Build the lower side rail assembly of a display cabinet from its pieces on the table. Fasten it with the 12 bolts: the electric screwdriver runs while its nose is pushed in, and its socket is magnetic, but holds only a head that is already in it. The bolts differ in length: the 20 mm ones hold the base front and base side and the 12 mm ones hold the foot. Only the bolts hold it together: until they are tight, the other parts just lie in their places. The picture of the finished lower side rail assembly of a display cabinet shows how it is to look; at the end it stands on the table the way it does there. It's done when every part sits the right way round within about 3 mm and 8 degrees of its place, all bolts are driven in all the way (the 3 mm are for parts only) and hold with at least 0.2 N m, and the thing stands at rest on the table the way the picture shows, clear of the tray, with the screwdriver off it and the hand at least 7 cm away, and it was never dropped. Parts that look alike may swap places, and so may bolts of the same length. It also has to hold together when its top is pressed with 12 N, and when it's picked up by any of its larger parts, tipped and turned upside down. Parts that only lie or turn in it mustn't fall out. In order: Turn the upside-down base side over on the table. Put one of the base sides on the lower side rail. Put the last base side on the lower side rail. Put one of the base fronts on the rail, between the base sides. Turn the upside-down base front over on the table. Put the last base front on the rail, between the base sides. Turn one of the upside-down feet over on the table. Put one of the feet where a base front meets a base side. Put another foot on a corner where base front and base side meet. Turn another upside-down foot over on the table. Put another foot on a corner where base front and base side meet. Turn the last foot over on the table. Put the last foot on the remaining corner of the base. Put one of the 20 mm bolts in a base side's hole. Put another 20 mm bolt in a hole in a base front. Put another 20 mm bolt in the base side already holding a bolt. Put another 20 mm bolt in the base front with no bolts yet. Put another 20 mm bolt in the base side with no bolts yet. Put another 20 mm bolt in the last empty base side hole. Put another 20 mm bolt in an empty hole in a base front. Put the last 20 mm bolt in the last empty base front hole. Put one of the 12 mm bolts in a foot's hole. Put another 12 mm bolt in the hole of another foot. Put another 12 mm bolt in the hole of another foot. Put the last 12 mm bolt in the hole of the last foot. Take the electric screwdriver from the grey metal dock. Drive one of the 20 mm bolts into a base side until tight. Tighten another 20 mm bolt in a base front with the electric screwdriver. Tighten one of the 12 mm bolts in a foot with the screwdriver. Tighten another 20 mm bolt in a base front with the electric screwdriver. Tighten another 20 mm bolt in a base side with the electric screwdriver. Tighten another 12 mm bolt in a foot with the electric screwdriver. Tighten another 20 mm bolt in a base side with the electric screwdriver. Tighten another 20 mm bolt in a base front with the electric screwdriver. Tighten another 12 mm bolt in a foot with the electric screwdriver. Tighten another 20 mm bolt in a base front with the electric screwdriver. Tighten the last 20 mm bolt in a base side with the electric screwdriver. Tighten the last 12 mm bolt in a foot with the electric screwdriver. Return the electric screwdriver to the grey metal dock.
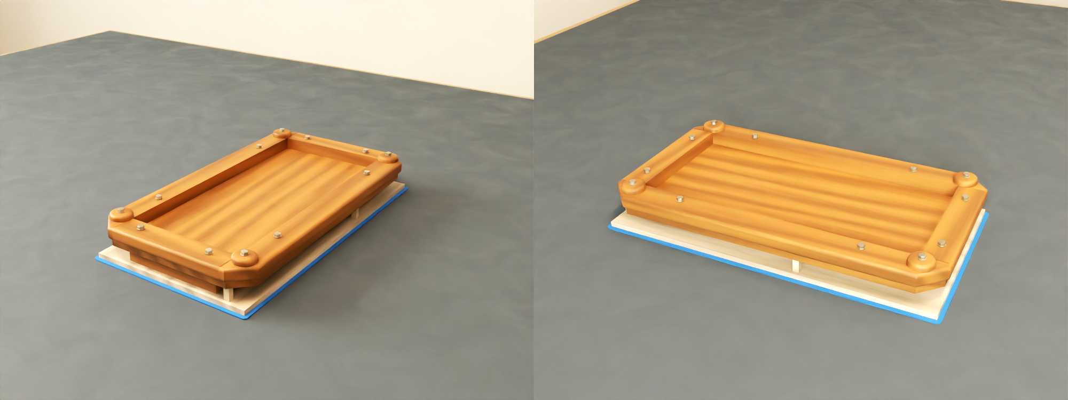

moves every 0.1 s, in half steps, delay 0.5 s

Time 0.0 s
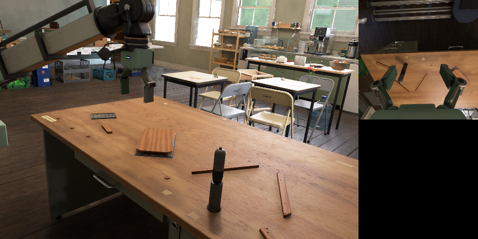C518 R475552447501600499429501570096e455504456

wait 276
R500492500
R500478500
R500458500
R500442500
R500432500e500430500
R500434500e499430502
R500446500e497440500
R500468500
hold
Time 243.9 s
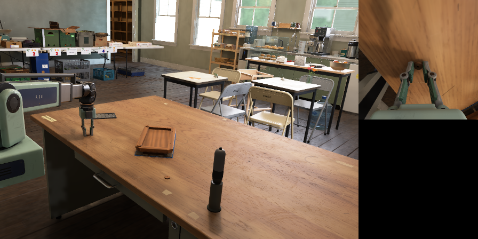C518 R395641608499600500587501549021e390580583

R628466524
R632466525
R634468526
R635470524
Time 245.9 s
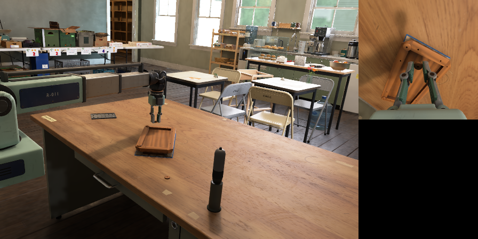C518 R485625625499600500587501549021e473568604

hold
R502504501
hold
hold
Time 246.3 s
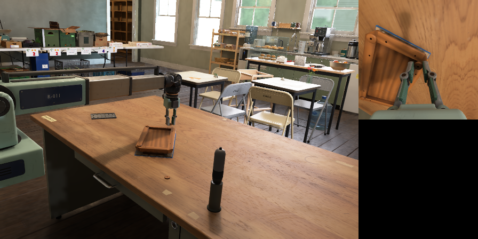C518 R501629628499600500587501549021e486571607

hold
hold
hold
hold
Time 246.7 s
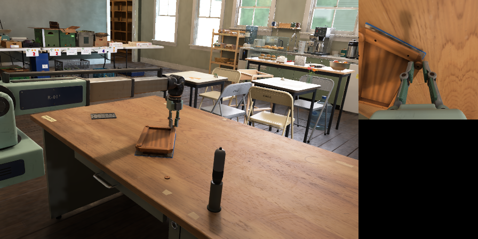C518 R503631628499600500587501549021e487572607

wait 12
R500502500
hold
R500506500
R500510500
R499512502
R499510502
hold
R500504500500500500514
hold
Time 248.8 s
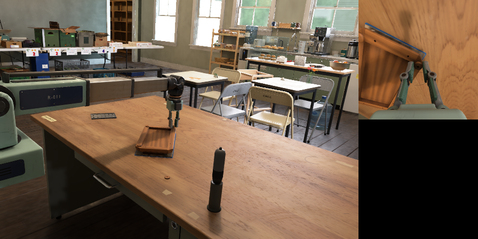C518 R503631628499600500587501549021e487573607

hold
R500500500500500500497
hold
hold
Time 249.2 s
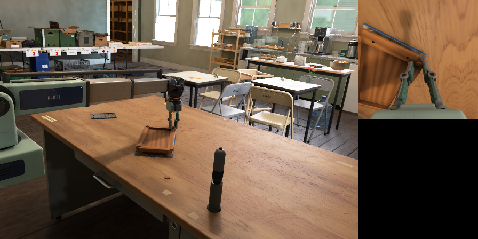C518 R503632628499600500587501549021e487574607

hold
hold
hold
hold
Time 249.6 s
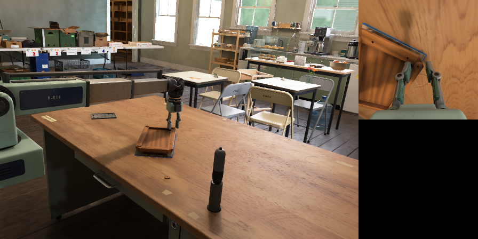C518 R503633628499600500587501549034e487574607

hold
hold
hold
hold
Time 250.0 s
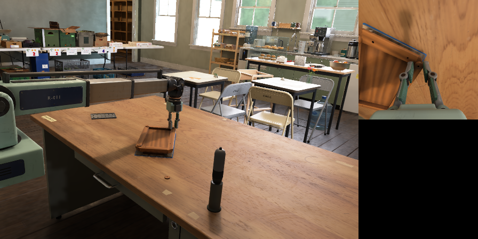C518 R503633628499600500587501549023e487574607

hold
hold
hold
R500500500500500500506
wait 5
R500496500
R500488500
R498480499
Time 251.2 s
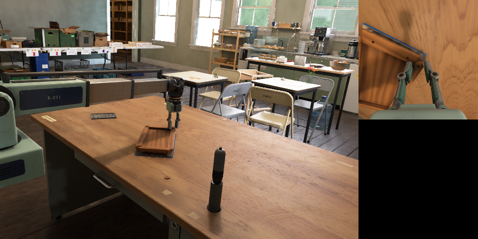C518 R503633628499600500587501549029e487574607

R498476499
R498478499
R500484500
hold
R500496500
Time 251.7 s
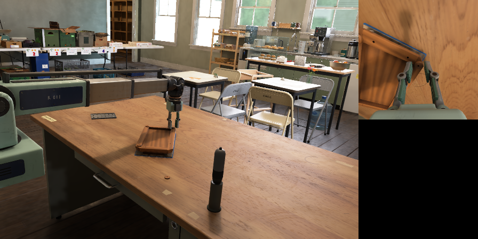C518 R503631628500600500587501549029e487573607

hold
hold
hold
hold
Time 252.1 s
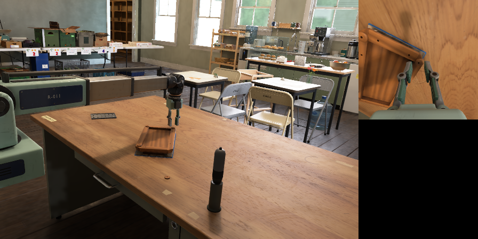C518 R503628628500600500587500549029e487570607

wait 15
R500500500500500500503
R501498496
R499498487
R499492463500502500500
R498486433500504500500
R497478400500506500500
R495472379500508500500
R494470366500510500500
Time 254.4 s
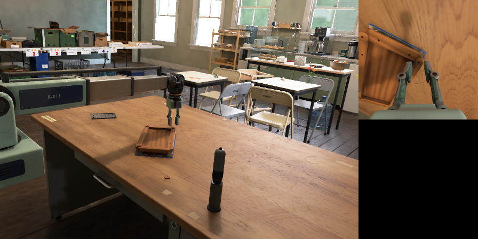C518 R503628628500600500587501549032e487570607

R495474362500510500500
R493478361500508500500
R493482361500508500500
R494486359500508500500
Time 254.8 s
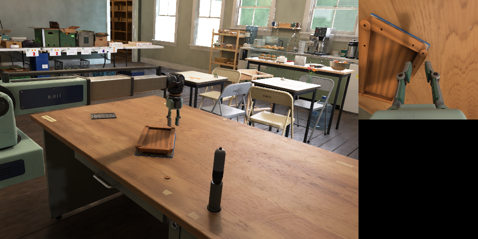C518 R502626617500600500588500547032e486567594

R497490358498510499500
R499494360498510499500
R500498361498510499500
R499506362499508502500
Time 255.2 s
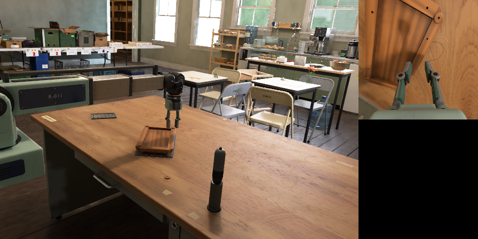C518 R502622595499600500591500542032e483564573

R499516362499508502500
R498526364499508502500
R497532363500510500500
R497538363498510499500
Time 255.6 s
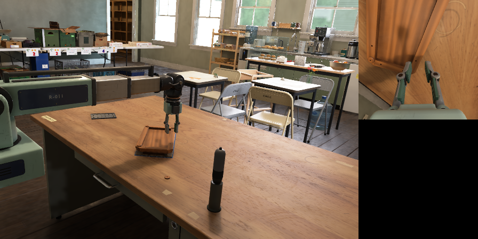C518 R501620569500600500593500537032e481563552

R495542362498508499500
R495544364498508499500
R497544368500508500500
R497544380500508500500
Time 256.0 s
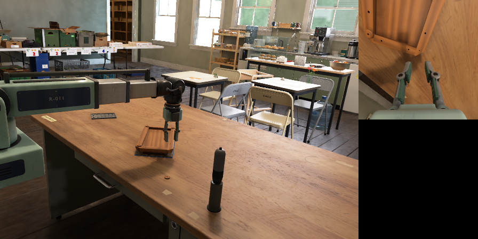C518 R501623550499600500594501533032e480566532

R499540394500508500500
R498536420
R497530449
R498522474
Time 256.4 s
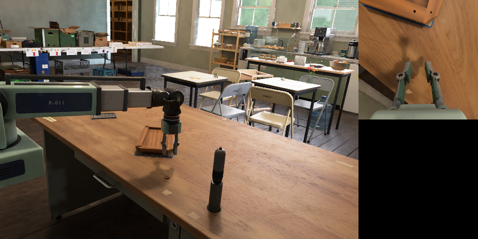C518 R501629528500600500596500529032e478571513

R497514490
hold
hold
R500500500
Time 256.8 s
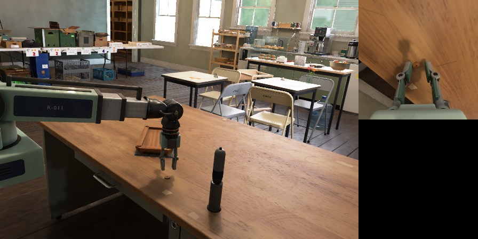C518 R501636511499600501597500525032e477576500

hold
hold
hold
hold
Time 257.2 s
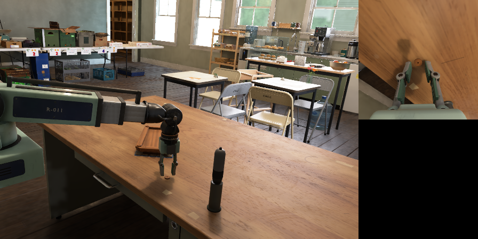C518 R500638509500600500597500525032e477578499

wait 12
R500498500504500501500
R500496500515500503500
R500492500529500508500
R498490499542500510500
R498486499555500512500
R500486497561500514500
R501488496567500516500
R502494497567500516500
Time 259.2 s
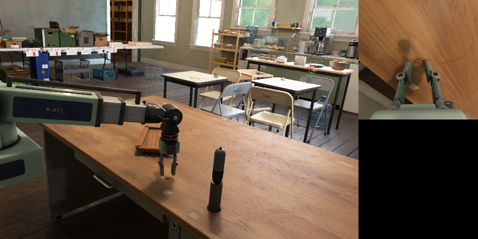C518 R500638510499600504597500525032e477577496

R502502497568500514500
R502508497568500514500
R503514495566502515500
R503514495558502514500
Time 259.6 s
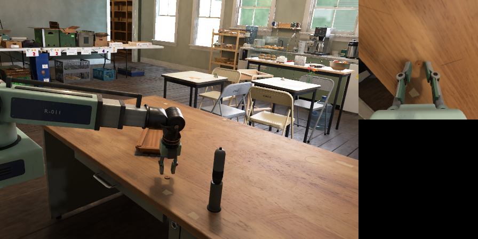C518 R500636509491592537597500525032e480579482

R503512495548500512500
R502508497534500507500
hold
R500502500
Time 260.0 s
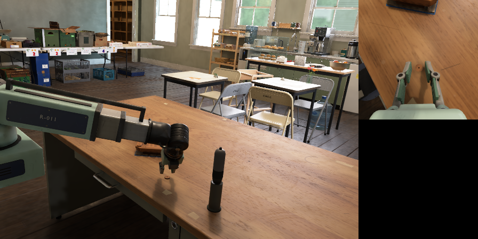C518 R500636509484575565597499525032e484590467

hold
hold
hold
hold
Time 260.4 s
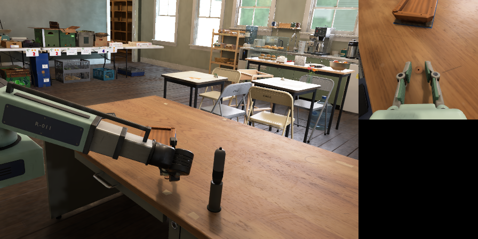C518 R501638508481554582597498524032e487600460

hold
hold
hold
hold
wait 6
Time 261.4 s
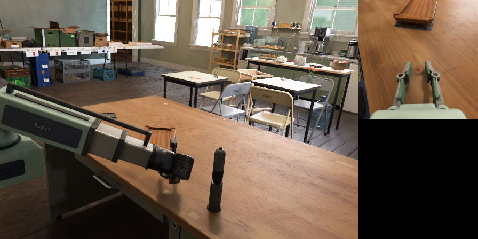C518 R501638508480553583597498524032e487600460

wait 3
R500502500
R500504500
R500510500
R500514500
R500516500
R502514501
R502510501
R500506500500500500487
hold
hold
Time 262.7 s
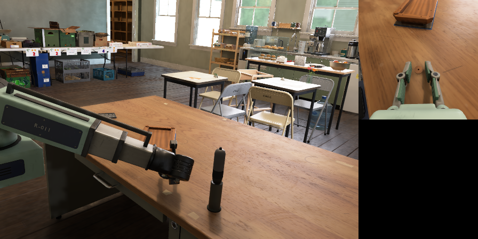C518 R501640508480553583597498524032e487602460

hold
hold
hold
hold
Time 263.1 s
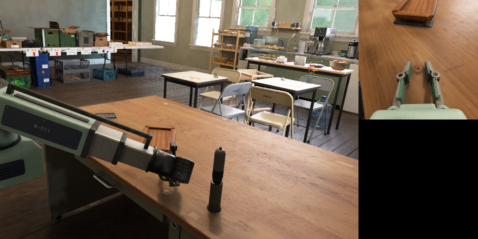C518 R501641508480553583597498524021e487603460

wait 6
R500502500496500499500
R500500500491500499500
R500498500479500495500
R499494502466500493500
R499490502451500490500
R499486504440500487500
R499486504436500484500
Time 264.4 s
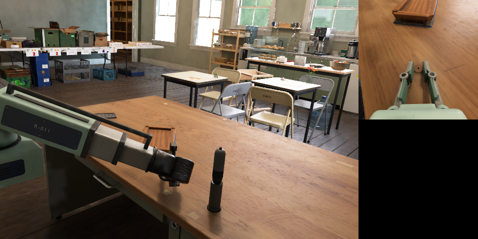C518 R501641508481555581597499524021e487602460

R500488503433500484500
R500492503431500483500
R500496503431500483500
R500498503431500483500
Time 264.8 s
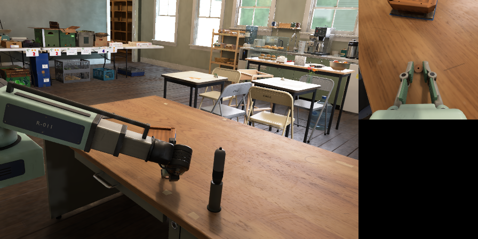C518 R501640508483572567597500524021e485593467

R500500500431500483500
R500502500431500483500
R500504500431500483500
R502504501436500484500
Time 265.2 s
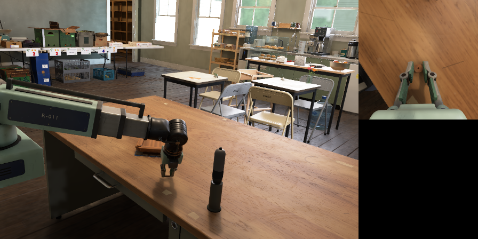C518 R501639509491593536597500524021e481582482

R502504501442500486500
R502504501454500489500
R502506501469500492500
R500508503
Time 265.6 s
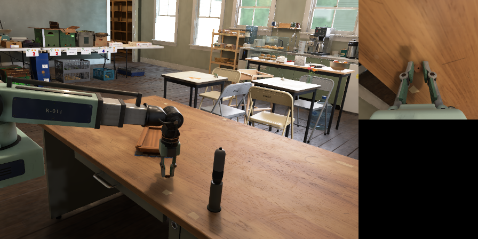C518 R500639509500600499597501524021e477579500

R498508506
R496506509502500501500
R496504512506500502500
R498504513512500504500
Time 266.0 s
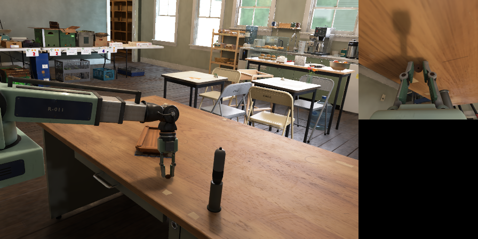C518 R501640509506596471597501524021e474581513

R498504513515500503500
R499504512518500505500
R498504513523500506500
R499504512527500507500
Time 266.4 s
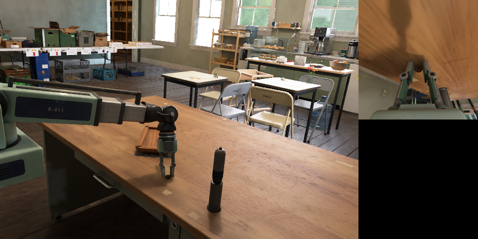C518 R500641510507595469597501524022e474582515

R497502510530500506500
R497502510530500506500
R497502510528500505500
R497502508521500505500
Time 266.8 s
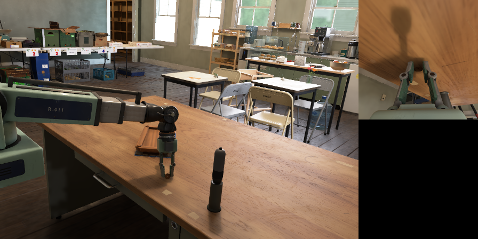C518 R500641513504598479597501524022e475582513

R498502506515500503500
hold
hold
hold
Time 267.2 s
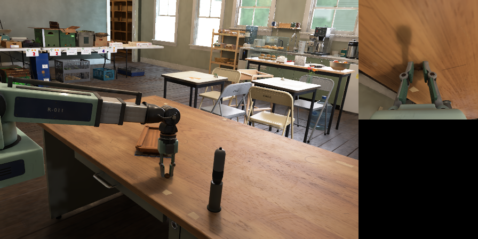C518 R500642514501600493597501524022e476581507

hold
hold
hold
hold
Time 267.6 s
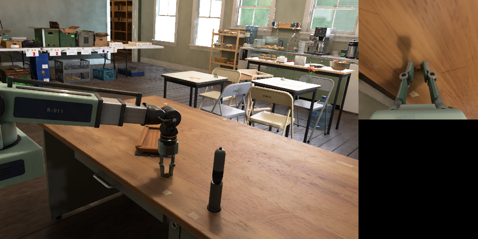C518 R499642515500600499597501524021e476581504

R499502502500500500510
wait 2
R500500500
hold
R500498500
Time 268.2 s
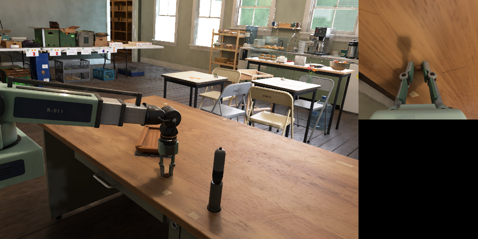C518 R499642515500600500597501524021e476581504

R500496500
R501490498
R501484496
R501482491
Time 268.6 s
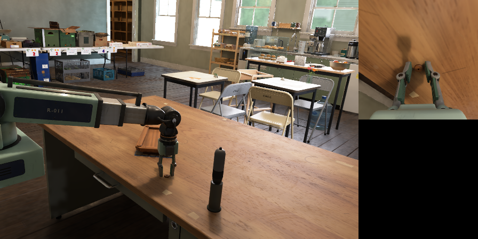C518 R499642515500600500597500524032e476581504

R503482490
R501488491
hold
hold
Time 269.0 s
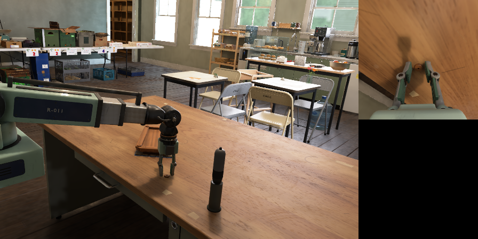C518 R499641515500600500597501524032e476580504

hold
hold
hold
hold
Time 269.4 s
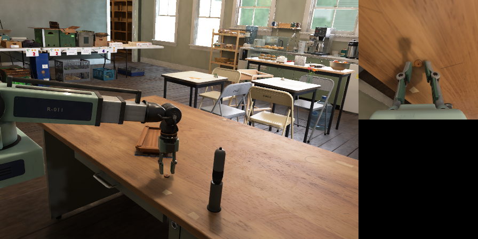C518 R500638513500600500597500524032e476578503

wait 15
R501502498
R501506498
R501512498
R501516498
R501518498
R501518498
R500514500
hold
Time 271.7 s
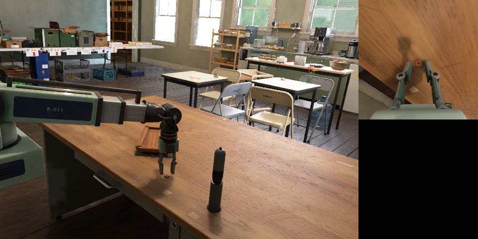C518 R500639513500600500597501524032e476579503

R500504500500500500486
hold
hold
hold
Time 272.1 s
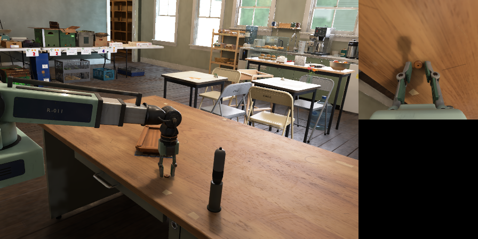C518 R500642513500600500597501524032e476581503

R500502500
hold
R500502500500500500495
hold
